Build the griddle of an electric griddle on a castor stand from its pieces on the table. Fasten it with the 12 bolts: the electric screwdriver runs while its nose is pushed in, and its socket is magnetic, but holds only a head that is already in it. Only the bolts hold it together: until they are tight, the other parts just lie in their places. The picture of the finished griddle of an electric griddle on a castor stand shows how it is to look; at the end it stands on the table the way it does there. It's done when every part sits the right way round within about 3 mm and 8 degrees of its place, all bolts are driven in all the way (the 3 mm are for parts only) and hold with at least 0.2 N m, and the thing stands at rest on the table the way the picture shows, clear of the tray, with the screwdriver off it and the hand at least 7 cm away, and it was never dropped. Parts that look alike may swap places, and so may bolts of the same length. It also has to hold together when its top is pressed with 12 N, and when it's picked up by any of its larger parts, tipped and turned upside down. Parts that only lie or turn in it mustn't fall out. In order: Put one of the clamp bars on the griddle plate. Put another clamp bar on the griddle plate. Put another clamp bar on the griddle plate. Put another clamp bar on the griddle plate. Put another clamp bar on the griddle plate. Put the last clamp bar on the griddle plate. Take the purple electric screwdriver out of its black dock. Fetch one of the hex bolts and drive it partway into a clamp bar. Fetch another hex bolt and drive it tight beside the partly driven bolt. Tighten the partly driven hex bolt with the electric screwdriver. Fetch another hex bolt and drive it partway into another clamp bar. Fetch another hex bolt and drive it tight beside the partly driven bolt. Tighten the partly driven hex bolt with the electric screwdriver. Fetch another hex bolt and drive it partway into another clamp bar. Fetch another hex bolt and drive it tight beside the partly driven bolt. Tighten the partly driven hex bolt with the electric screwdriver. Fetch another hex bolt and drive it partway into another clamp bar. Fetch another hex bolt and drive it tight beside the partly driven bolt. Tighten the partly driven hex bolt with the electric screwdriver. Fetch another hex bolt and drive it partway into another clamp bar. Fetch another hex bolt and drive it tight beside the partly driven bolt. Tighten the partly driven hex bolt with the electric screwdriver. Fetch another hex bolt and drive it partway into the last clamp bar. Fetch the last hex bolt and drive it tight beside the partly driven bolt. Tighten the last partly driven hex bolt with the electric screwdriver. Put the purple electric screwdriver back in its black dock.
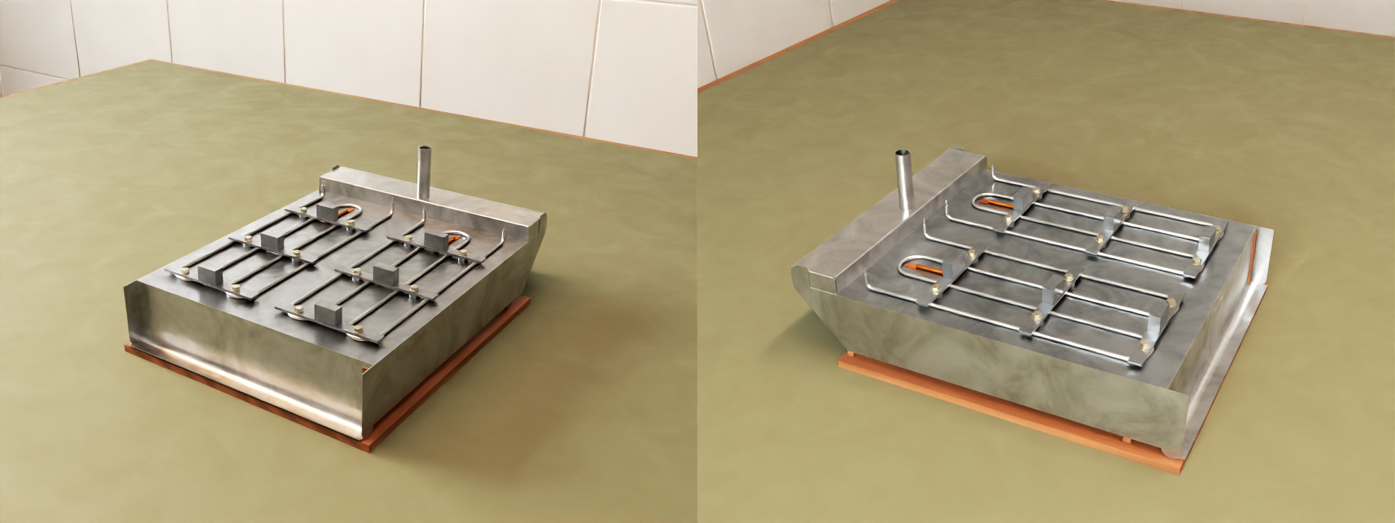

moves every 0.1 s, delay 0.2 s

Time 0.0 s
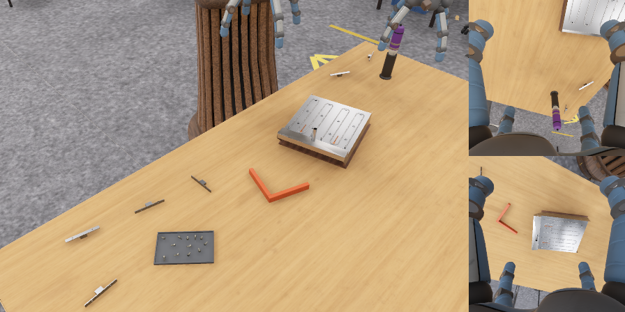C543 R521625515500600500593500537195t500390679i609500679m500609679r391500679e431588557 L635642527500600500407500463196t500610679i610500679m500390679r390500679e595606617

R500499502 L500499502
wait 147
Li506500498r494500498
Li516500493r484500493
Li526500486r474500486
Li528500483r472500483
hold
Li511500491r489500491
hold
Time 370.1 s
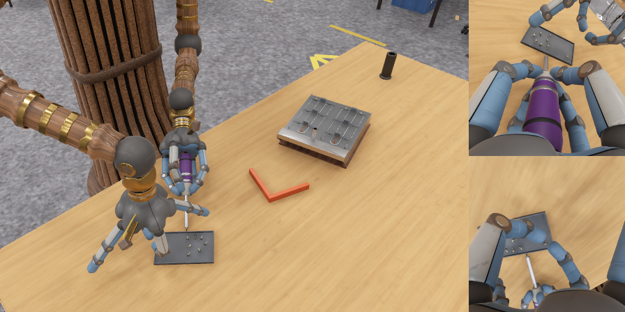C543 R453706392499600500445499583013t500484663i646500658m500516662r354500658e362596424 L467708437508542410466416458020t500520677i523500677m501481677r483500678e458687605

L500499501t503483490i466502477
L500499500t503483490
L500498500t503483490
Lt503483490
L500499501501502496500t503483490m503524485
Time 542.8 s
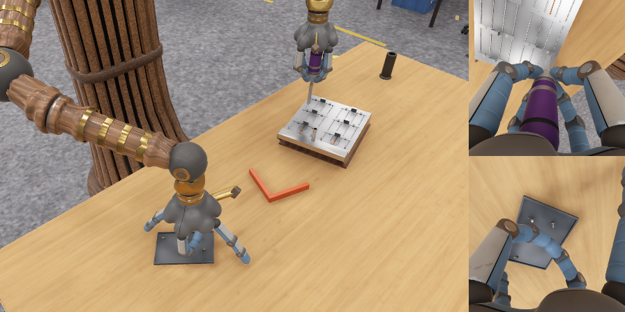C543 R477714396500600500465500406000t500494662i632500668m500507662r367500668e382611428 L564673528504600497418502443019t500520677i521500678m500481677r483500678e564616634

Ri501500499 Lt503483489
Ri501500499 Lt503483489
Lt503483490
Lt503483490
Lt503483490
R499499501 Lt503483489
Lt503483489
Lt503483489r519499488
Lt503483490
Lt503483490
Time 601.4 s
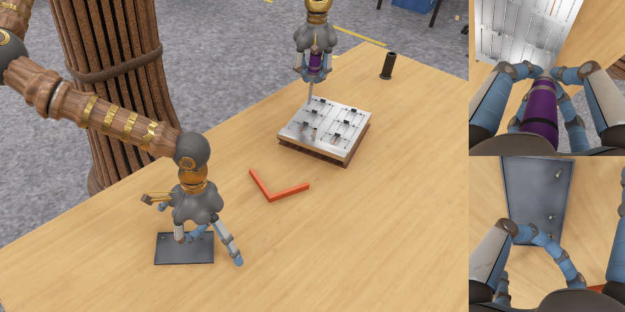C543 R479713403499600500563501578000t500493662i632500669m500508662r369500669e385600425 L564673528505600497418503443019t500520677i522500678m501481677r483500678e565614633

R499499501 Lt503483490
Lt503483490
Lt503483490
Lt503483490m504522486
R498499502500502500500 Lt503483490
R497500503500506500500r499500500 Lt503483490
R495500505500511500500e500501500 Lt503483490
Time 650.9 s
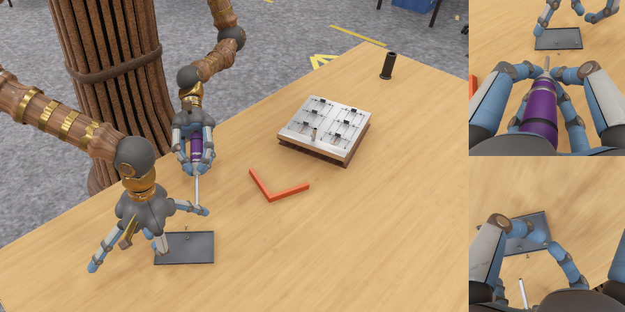C543 R452707392499600500445499583012t500484663i646500658m500516663r354500658e364591423 L473700447508547412428442462019t500520677i521500677m500481677r483500678e496681608

L497508501t503487493
L500504502t503487492e490502500
Lt503487492
L500499502t503487492
Lt503487493
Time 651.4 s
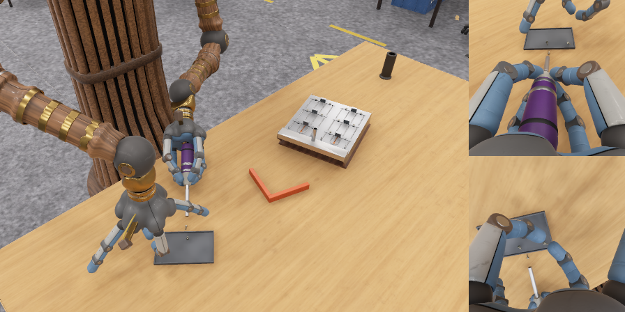C543 R453707392499600500445499583012t500484663i646500658m500516663r354500658e364591423 L468706445508542410428440466019t500520677i521500677m500481677r483500678e482685611

Lt503487493
Lt503487493
Lt503487492
Lt503487492
Lt503487492
Lt503487493
Lt503487493
Lt503487493
Lt503487492
Lt503487492
Lt503487492
Lt503487493
Lt503487493
Lt503487493
Lt503487492
Lt503487492
Lt503487492
Lt503487493
L500498502500500499500t503487493
L501499501500502496500t503487493e497500498
L501500499500505493500t503487492e496501498
L502501497501508489500t503487492e499500497
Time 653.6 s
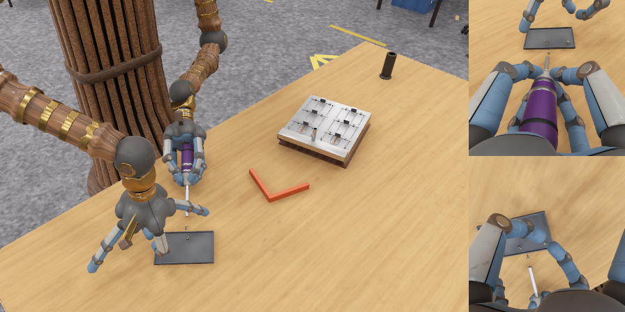C543 R453707392499600500445499583012t500484663i646500658m500516663r354500658e364591423 L468706445509542410427440465019t500519677i521500677m500481677r483500678e482685611

L501501497501509486500t503487492m505528481
L501501497500509487500t503487492i467496477
L501501497500507490500t503487493
L501501498500504494500t503487493
L501501499t503487493
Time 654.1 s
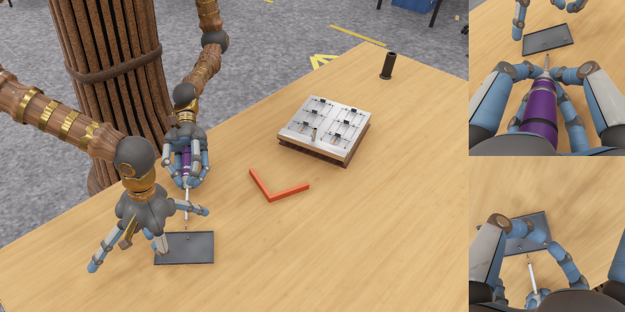C543 R452707392499600500445499583012t500484663i646500658m500516663r354500658e364591423 L469708442505541409413457476019t500519677i521500677m500481677r483500678e484685609

L501501499t503487492
L500500499t503487492
L500499499t503487492
L501499499t503487493
L500499499t503487493
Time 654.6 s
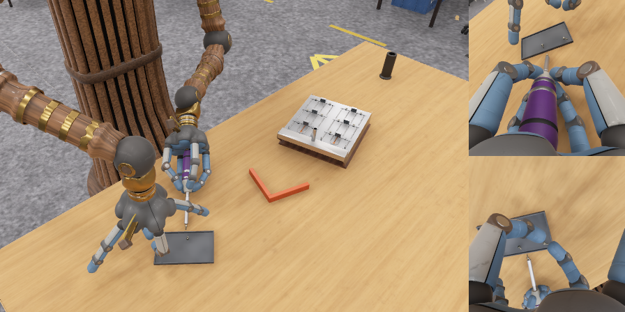C543 R452707392499600500445499583012t500484663i646500658m500516663r354500658e364591423 L469709440504541409410462480019t500519677i521500677m500481677r483500678e486684607

L500499499t503487493
L500499499t503487492i468495477
L499499499t503487492
L500499498t503487492
L500499498t503487493
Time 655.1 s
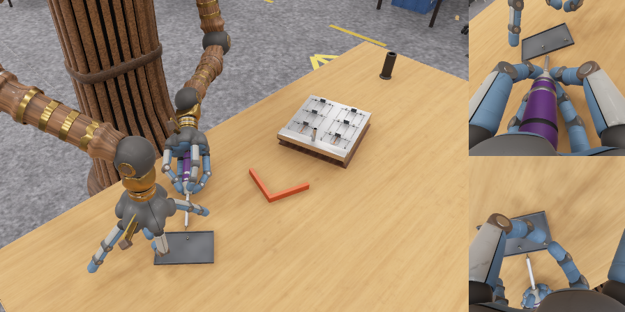C543 R453707392499600500445499583012t500484663i646500658m500516663r354500658e364591423 L469709438504540409410462480019t500519677i521500677m500481677r483500678e485684606

L500498499t503487493
L500498500t503487493
L500499500t503487492
Lt503487492i467496477m505527481
L500499501t503487493m505528481
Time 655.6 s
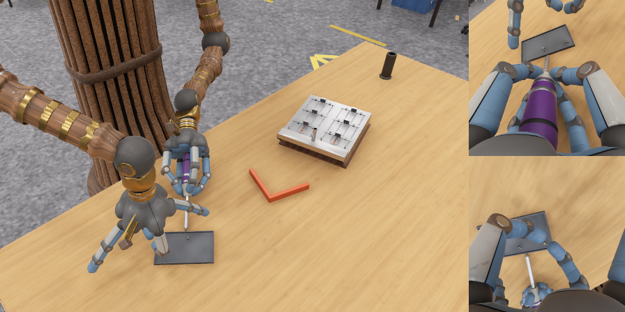C543 R453707392499600500445499583012t500484663i646500658m500516663r354500658e364591423 L469709436504540409410462480019t500519677i521500677m500481677r483500678e484684604

L500499501501501498500t503487493
L500499501501504493500t503487493
L500500501501504491500t503487493i468495478e518495494
L501500501500500500500t503487492i468496477
L501499501500495510500t503487492
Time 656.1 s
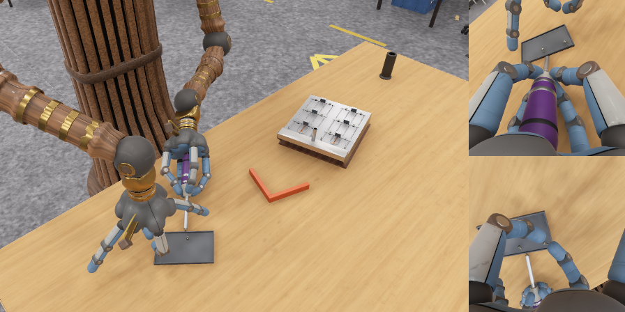C543 R452707392499600500445499583012t500484663i646500658m500516663r354500658e364591423 L469709436503540409408466482019t500519677i521500677m500481677r483500678e486683603

L501499500501493514500t503487492i467496477
L500499500501495511500t503487492
L500500501500500500500t503487492
L501500502500504492500t503488492i468495477m505527481
L501499503t503488492
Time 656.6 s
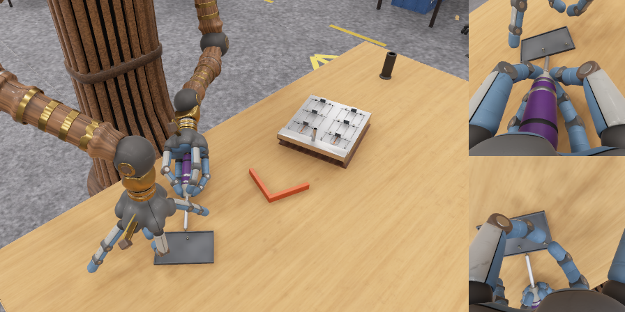C543 R452707392499600500445500583012t500484663i646500658m500516663r354500658e364591423 L469709436503541409414455477019t500519677i521500677m500481677r483500678e483684603

L500498504501501498500t503487493m505528481
L500496506t503487493i468496478
L500493508t503487493
L500493510t503487493i467496477
L500494512t503487493
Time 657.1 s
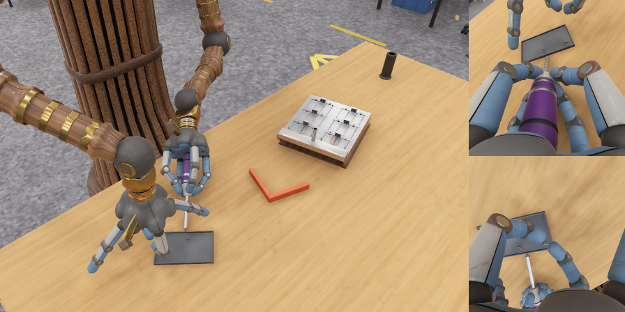C543 R453707392499600500445499583012t500484663i646500658m500516663r354500658e364591423 L469708437503541409410462480019t500520677i521500677m500481677r483500678e485684604

L500494512t503487492
L500495510t503487493
L500497508t503487493
L501498506t503487493
Lt503487493i468496478
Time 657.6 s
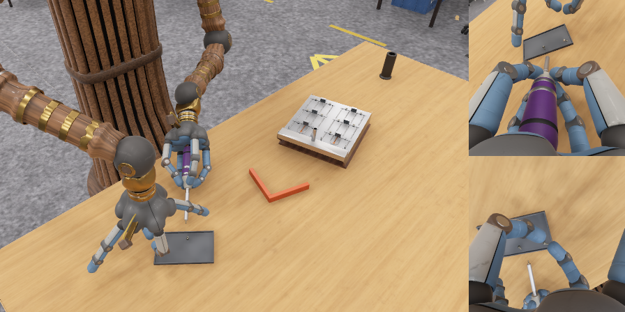C543 R453707392499600500445499583012t500484663i646500658m500516663r354500658e364591423 L469706442503541409410462480019t500519677i521500677m500481677r483500678e486684609

L500499502t503487493
L499499502t503487492i467496477
Lt503487492
Lt503487492
Lt503488492i468496477
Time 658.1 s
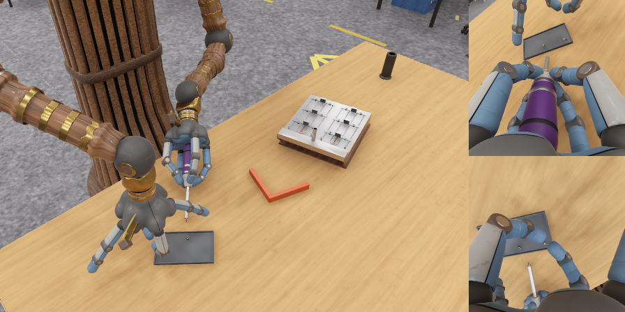C543 R452707392499600500445499583012t500484663i646500658m500516663r354500658e364591423 L469706443503541409410462480019t500519677i521500677m500481677r483500678e487684609

Lt503488492
Lt503487493
Lt503487493m505528480
Lt503487492
Lt503487493
Lt503487493m505528481
Lt503487493
Lt503487493
Lt503487492
Lt503487493
Lt503487493
Lt503488493
Lt503487493
Lt503487493
Lt503487493
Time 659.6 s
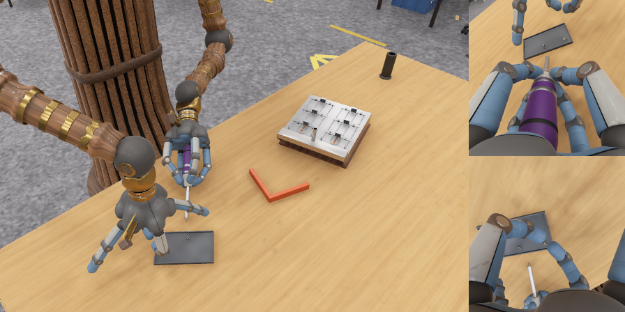C543 R453707392499600500445499583012t500484663i646500658m500516663r354500658e364591423 L469706443503541409410462480019t500519677i521500677m500481677r483500678e487684609

Lt503487492
Lt503487492i468496478
Lt503487492
Lt503488492
Lt503488493r520497488
Lt503487492
Lt503487492m505528480
Lt503487492
Lt503487493
Lt503488493m505528481
Lt503488493
Lt503487492m505528480
Lt503487492
Lt503487492
Lt503488493
Lt503488493
Lt503488493
Lt503488493
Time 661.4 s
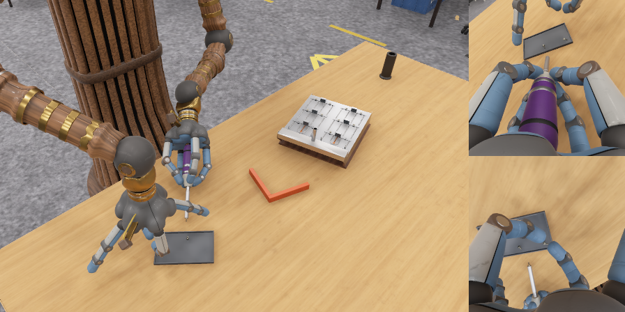C543 R453707392499600500445499583012t500484663i646500658m500516663r354500658e364591423 L469706443503541409410462480019t500519677i521500677m500481677r483500678e487684609

Lt503488493
Lt503488493
Lt503488493
Lt503488493
Lt503488493
Lt503488493
Lt503488493
Lt503488493
Lt503488493
Lt503488493
Lt503488493
Lt503488493
Lt503488493
Lt503488493
Lt503488493
L501498502t503488493
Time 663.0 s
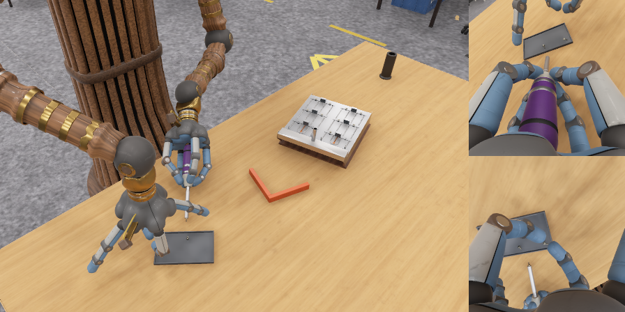C543 R453707392499600500445499583012t500484663i646500658m500516663r354500658e364591423 L469706443503541409410462480019t500519677i521500677m500481677r483500678e487684609

L506496504501500500500t503488493
L513493507503500500500t503488493
L523489511506499501500t503488493e527493498
L531484514509499501500t503488493
R502499503500498500500 L536481516510499501500t503488493
R504499504500496500500 L538479516511499501500t503488492r520496487e540483495
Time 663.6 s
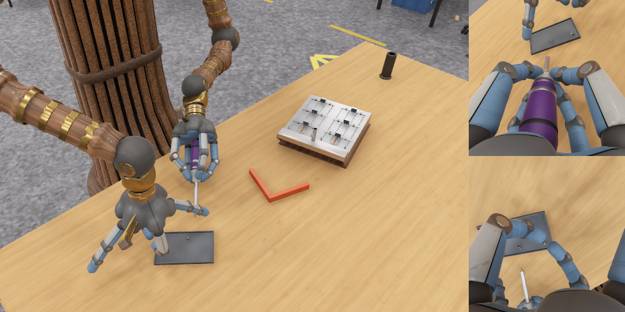C543 R452707392499600500445499583012t500484663i646500658m500516663r354500658e364591423 L477703446504547412410463476019t500519677i521500677m500481677r483500678e493682610

R508501508500492500500 L538479516511499501500t503488492
R513503511499488500500 L538480515511499501500t503488493e540480493
R515505514499485500500 L539481516511499501500t503488493
R516504515500484500500e517503500 L540480516511499501500t503488493e539477492
R516504515500485500500 L542481517512499501500t503488493
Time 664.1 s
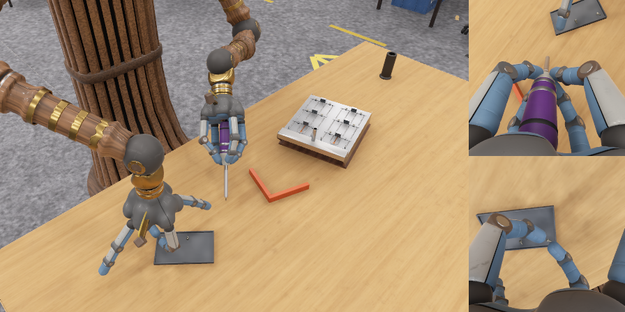C543 R457708395499600500433500574012t500484663i646500657m500516663r354500658e367592423 L497694454505563423411467468019t500520676i521500677m500481677r483500677e513674608

R516503515500485500500 L545480517512499501500t503488493e540471492
R515503515500484500500 L546479517512499501500t503488493
R515503515500484500500 L547479518513498501500t503488493e537467491
R515504514500486499500 L548480519514498501500t503488493
R514504512500487499500 L550480519514498501500t503488493e534464491
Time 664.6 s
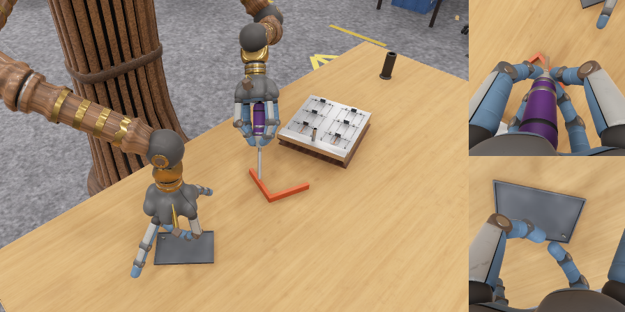C543 R466711403499600500414499550012t500484663i646500657m500516663r354500658e374593423 L521684463505578438413473459019t500520676i521500677m500481677r483500677e533661606

R511503509500490500500 L547481519513498501500t503488493
R506501506500494500500 L545481519513498501500t503488493e527466492
R502499504 L544482518513498501500t503488493
L545482517513498501500t503488493e523465489
L544483518513498501500t503488493
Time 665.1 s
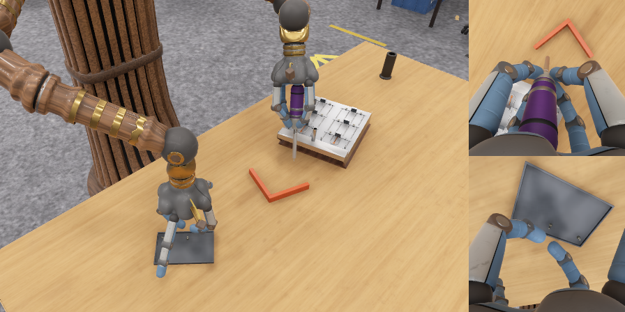C543 R472713407499600500406499533012t500484663i646500657m500516663r354500658e380595424 L547676473505591459415483451019t500520676i521500677m500481677r483500677e549644602

L544484519513498500500t503488493e519467490
R500499501 L544487518512498500500t503488493
L545491517512498500500t503488493
L543496517512498500500t503488494i468495478e510473487
L539501517511499500500t503488494
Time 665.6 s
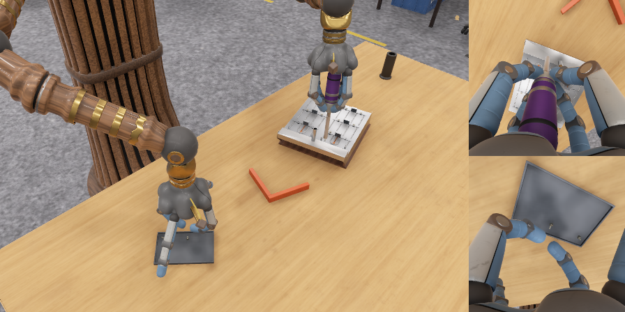C543 R472713407499600500406499534012t500484663i646500657m500516663r354500658e380595424 L569669482505598479416492446019t500520676i521500677m500481677r483500677e559627598

L529505513508499499500t503488493
L519508509505499499500t503488493
L509507505503499499500t503488493
L502503503t503488493
L499500501t503488493
